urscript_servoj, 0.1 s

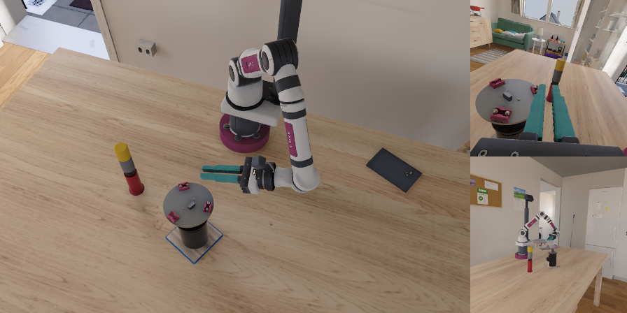R joints -39 38 107 -98 120 -77, 338 15 248, 13 -97 -21, -98 -16 10, 10. Camera 844 283 1118, -54 -20 -82, -34 94 -1
servoj([-0.6881, 0.6572, 1.8589, -1.7129, 2.0984, -1.3499])
rq_move(223)

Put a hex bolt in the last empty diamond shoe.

servoj([-0.8251, 0.6452, 1.8545, -1.6263, 2.1434, -1.4654])
